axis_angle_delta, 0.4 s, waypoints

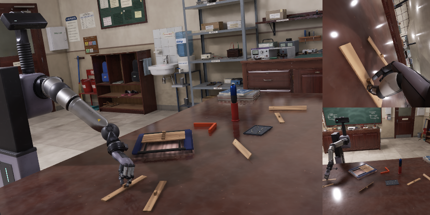R -96 -760 22, -34 -1 -94, -5 -100 3, 7, tips 12 25 104, 13 54 105, 6 36 62, -8 34 55. Base. Camera -891 -1633 526, 75 63 -20, 62 -78 -11

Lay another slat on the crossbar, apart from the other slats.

position: 0.0 0.0 -0.4; gripper: 0.4; thumb: 0.0 0.3 0.0; index: 0.0 -0.4 0.0; middle: 0.0 0.0 0.0; ring: 0.0 0.0 0.0
